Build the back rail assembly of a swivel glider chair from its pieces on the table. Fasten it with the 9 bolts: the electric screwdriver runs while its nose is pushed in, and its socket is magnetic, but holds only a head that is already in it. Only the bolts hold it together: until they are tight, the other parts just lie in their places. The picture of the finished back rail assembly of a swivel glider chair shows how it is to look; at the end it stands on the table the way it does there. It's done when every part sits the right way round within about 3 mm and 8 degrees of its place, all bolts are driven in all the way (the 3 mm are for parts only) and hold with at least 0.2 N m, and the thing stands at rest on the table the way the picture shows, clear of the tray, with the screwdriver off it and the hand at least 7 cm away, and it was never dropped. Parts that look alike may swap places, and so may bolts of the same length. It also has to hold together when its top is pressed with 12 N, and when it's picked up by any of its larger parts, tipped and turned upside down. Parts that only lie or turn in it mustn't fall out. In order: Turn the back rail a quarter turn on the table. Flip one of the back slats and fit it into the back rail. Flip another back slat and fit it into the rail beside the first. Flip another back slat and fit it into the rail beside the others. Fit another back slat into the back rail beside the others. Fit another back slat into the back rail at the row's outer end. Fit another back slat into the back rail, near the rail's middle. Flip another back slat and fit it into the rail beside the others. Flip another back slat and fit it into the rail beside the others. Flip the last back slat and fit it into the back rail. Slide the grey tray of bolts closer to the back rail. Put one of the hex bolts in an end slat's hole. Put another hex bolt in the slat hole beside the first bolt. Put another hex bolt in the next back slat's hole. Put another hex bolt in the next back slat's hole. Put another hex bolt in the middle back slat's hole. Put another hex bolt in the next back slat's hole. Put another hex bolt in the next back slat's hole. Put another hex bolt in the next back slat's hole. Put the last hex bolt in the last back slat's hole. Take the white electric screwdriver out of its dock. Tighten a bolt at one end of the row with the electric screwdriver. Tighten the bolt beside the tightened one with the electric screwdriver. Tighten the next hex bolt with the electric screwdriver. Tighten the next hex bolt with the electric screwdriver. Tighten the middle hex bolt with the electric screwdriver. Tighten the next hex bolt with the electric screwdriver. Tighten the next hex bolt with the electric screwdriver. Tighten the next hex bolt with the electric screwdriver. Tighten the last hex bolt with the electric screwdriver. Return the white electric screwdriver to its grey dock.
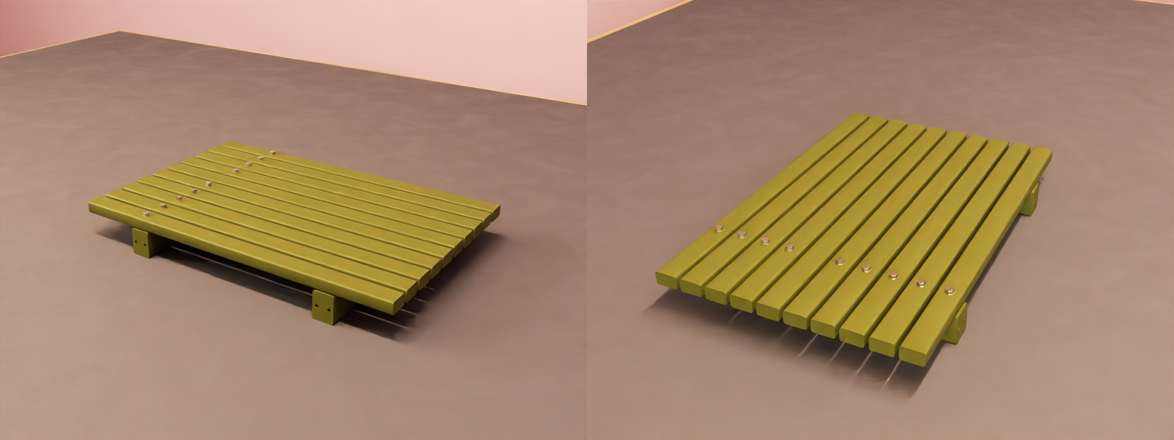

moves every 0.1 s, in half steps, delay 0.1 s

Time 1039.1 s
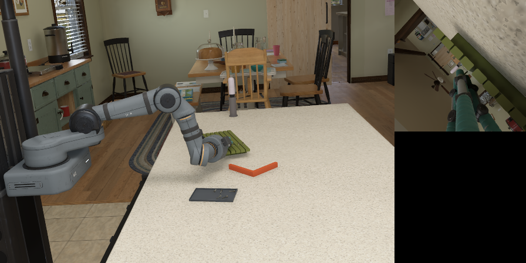C516 R522648711539514591494599487005e470584642

hold
R500500500
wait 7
R498502501
hold
R500504500
hold
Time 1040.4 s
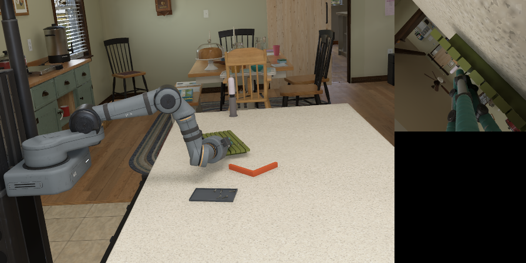C516 R522649711539514591494599487005e470584642

R500502500
R500504500
hold
R501504502
R501504502
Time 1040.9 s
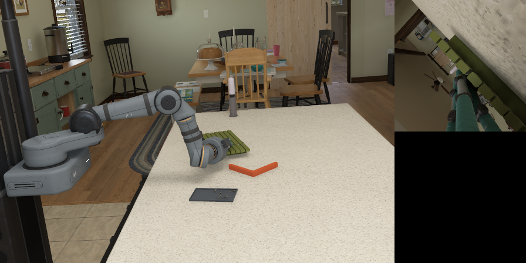C516 R522650711539514591494599487005e470585642

R498504501
R500498500
hold
hold
hold
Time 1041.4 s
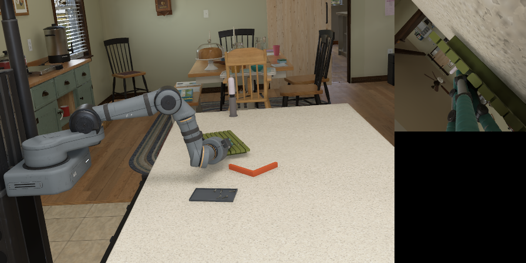C516 R522650711539514591494599487005e470585642

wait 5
R498500501
hold
R499498503500500500514
R501498502500500500503
R500498500500500500505
hold
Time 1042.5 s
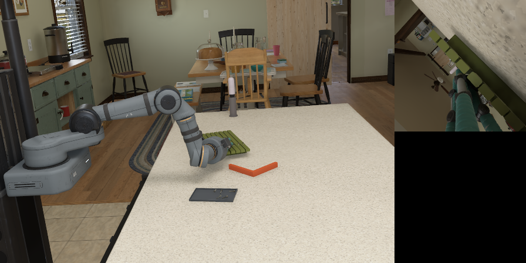C516 R522649712539514591494599487011e470585642

R502496499
R500496500
hold
hold
R500498500500500500504
